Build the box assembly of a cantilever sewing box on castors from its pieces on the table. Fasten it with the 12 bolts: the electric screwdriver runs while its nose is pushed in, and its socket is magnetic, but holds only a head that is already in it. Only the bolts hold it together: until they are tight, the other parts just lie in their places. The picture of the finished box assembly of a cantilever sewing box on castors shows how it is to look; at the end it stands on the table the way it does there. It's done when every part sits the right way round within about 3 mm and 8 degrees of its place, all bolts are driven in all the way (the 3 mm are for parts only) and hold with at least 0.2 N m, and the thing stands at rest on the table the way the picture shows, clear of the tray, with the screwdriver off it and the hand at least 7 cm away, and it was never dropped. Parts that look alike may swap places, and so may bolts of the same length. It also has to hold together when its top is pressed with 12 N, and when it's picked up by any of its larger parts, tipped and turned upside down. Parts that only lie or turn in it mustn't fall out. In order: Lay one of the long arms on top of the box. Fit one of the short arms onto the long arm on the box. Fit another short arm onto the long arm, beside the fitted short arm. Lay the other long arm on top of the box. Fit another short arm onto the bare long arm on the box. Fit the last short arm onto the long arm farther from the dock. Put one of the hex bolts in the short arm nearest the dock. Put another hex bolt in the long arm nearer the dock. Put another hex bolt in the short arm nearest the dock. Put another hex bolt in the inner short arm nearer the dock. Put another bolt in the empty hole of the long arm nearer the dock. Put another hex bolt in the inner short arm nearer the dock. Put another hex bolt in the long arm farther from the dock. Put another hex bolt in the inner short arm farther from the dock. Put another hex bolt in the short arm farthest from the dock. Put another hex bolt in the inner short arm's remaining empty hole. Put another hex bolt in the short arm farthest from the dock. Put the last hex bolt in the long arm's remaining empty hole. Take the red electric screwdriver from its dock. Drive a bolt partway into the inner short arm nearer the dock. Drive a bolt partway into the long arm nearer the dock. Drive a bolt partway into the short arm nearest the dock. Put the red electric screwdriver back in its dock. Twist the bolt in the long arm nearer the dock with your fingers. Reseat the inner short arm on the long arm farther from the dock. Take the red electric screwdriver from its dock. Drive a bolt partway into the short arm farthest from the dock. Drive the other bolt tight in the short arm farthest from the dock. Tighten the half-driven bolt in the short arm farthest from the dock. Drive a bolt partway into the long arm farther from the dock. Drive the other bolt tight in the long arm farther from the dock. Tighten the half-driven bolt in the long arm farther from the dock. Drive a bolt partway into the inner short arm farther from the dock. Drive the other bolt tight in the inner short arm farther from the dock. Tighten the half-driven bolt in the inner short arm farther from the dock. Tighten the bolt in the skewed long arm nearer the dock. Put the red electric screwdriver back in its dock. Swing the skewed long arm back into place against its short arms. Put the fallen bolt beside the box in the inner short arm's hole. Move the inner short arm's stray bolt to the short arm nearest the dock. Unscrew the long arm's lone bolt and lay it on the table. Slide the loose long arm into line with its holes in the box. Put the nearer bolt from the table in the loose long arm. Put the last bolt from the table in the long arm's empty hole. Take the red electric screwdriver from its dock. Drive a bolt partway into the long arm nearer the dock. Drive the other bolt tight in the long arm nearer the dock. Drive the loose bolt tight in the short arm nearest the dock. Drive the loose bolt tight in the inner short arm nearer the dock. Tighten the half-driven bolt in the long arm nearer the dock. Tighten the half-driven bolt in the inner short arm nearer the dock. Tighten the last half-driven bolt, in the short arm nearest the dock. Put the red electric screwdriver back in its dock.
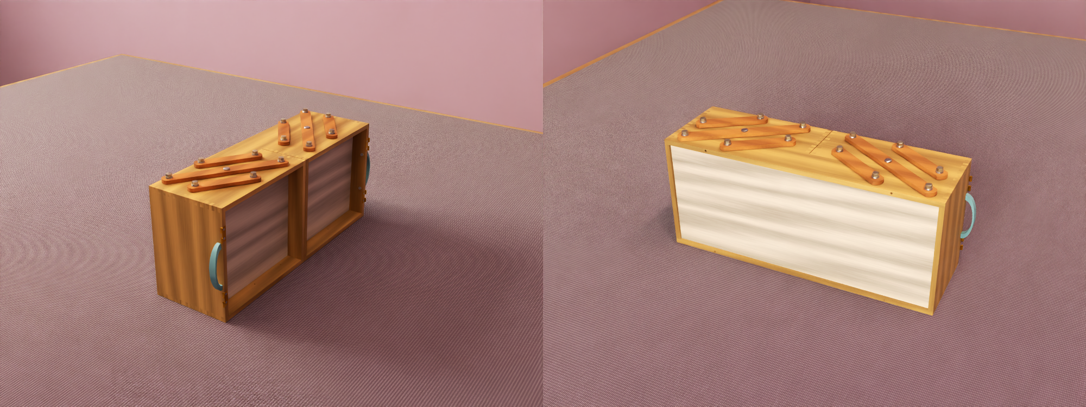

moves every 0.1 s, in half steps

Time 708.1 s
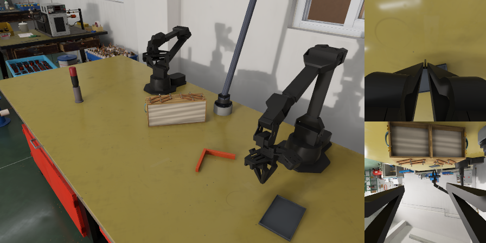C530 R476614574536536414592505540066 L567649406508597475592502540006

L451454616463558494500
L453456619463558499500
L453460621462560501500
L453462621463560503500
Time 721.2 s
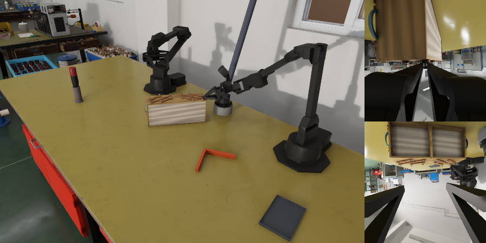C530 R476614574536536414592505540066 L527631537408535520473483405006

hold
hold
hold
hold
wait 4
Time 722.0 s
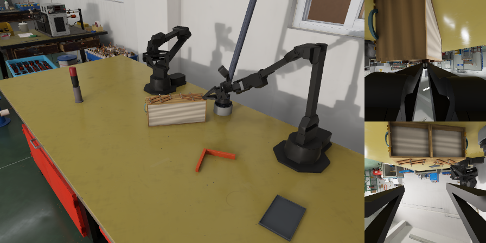C530 R476614574536536414592505540066 L527631537408535520473483405006

hold
hold
hold
hold
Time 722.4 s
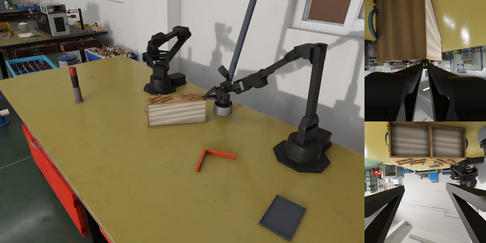C530 R476614574536536414592505540066 L527631537408535520473483405006

hold
hold
hold
hold
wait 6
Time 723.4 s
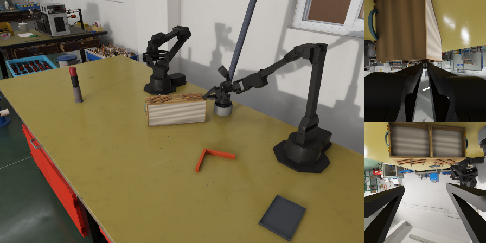C530 R476614574536536414592505540066 L527631537408535520473483405006

hold
hold
hold
hold
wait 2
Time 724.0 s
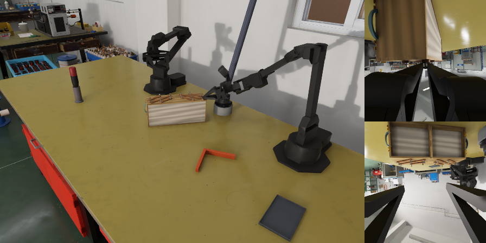C530 R476614574536536414592505540066 L527631537408535520473483405006

hold
hold
hold
hold
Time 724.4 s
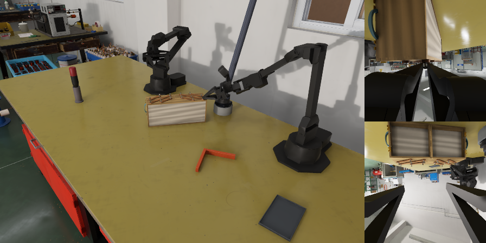C530 R476614574536536414592505540066 L527631537408535520473483405006

hold
hold
hold
hold
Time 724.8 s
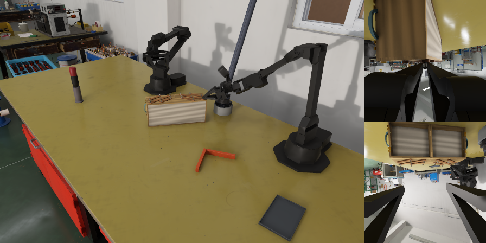C530 R476614574536536414592505540066 L527631537408535520473483405006

hold
hold
hold
hold
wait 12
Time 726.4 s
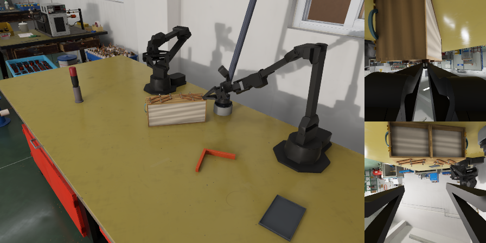C530 R476614574536536414592505540066 L527631537408535520473483405006

hold
hold
hold
hold
hold
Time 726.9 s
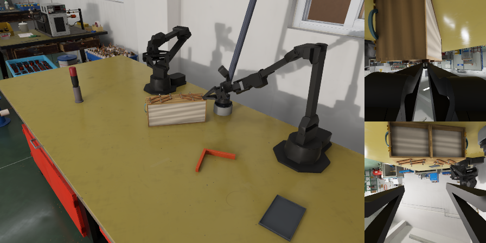C530 R476614574536536414592505540066 L527631537408535520473483405006

hold
hold
hold
hold
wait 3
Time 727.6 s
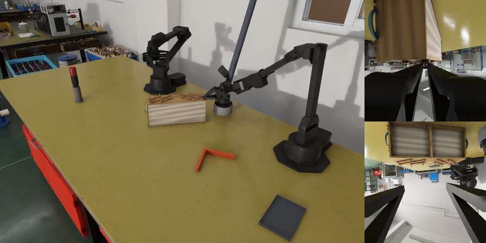C530 R476614574536536414592505540066 L527631537408535520473483405006

hold
hold
hold
hold
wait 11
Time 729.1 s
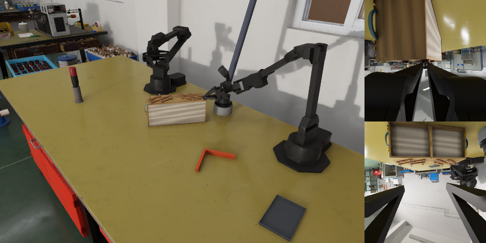C530 R476614574536536414592505540066 L527631537408535520473483405006

hold
hold
hold
hold
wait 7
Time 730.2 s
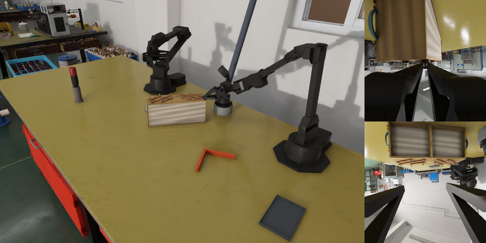C530 R476614574536536414592505540066 L527631537408535520473483405006

hold
hold
hold
hold
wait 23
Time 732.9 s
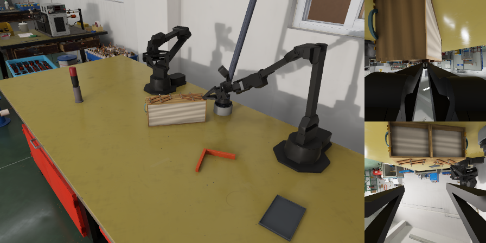C530 R476614574536536414592505540066 L527631537408535520473483405006

hold
hold
hold
hold
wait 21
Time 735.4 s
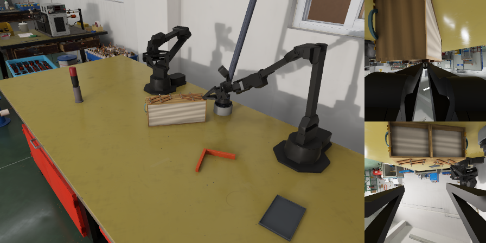C530 R476614574536536414592505540066 L527631537408535520473483405006

hold
hold
hold
hold
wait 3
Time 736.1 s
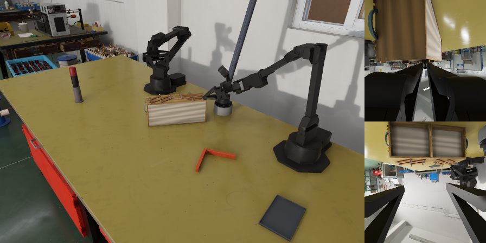C530 R476614574536536414592505540066 L527631537408535520473483405006

hold
hold
hold
hold
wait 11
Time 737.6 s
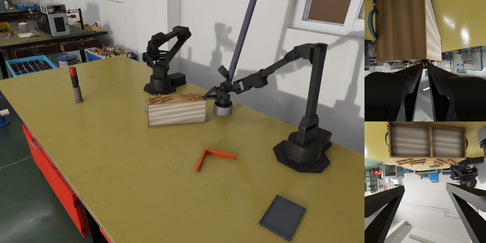C530 R476614574536536414592505540066 L527631537408535520473483405006

hold
hold
hold
hold
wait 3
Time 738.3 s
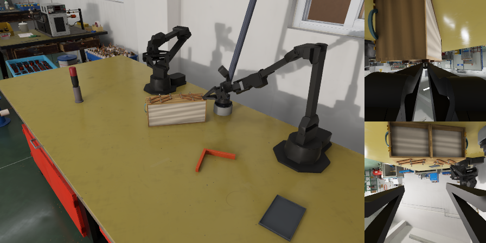C530 R476614574536536414592505540066 L527631537408535520473483405006

hold
hold
hold
hold
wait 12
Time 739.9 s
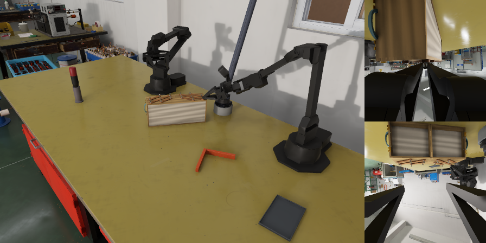C530 R476614574536536414592505540066 L527631537408535520473483405006

hold
hold
hold
hold
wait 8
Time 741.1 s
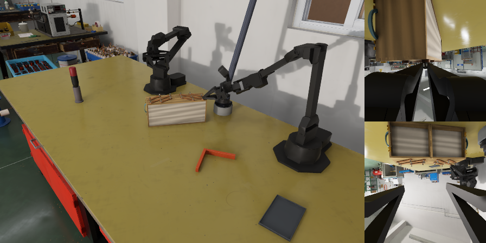C530 R476614574536536414592505540066 L527631537408535520473483405006

hold
hold
hold
hold
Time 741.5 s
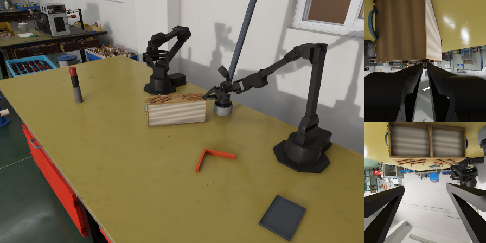C530 R476614574536536414592505540066 L527631537408535520473483405006

hold
hold
hold
hold
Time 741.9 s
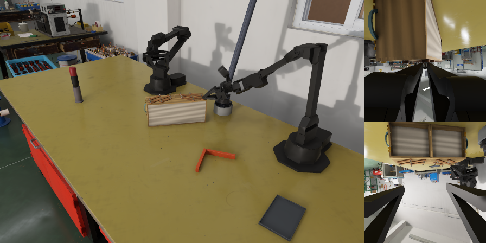C530 R476614574536536414592505540066 L527631537408535520473483405006

hold
hold
hold
hold
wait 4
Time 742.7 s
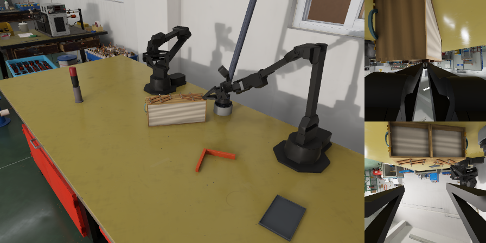C530 R476614574536536414592505540066 L527631537408535520473483405006

hold
hold
hold
hold
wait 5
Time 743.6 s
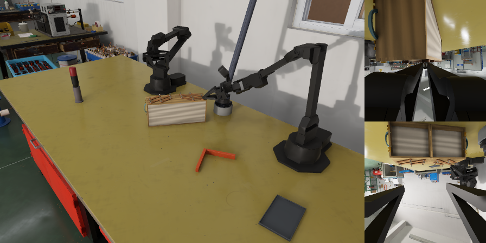C530 R476614574536536414592505540066 L527631537408535520473483405006

hold
hold
hold
hold
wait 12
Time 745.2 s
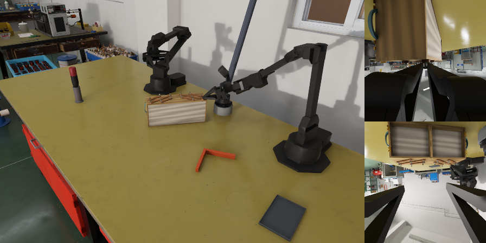C530 R476614574536536414592505540066 L527631537408535520473483405006

hold
hold
hold
hold
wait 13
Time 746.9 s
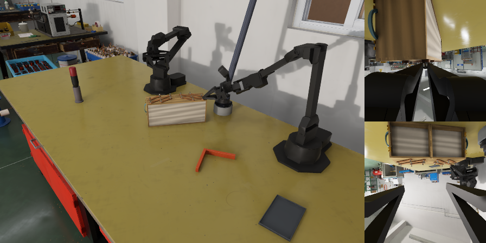C530 R476614574536536414592505540066 L527631537408535520473483405006

hold
hold
hold
hold
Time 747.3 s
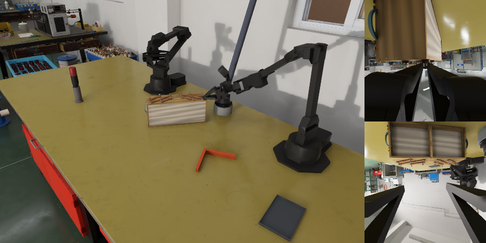C530 R476614574536536414592505540066 L527631537408535520473483405006

hold
hold
hold
hold
hold
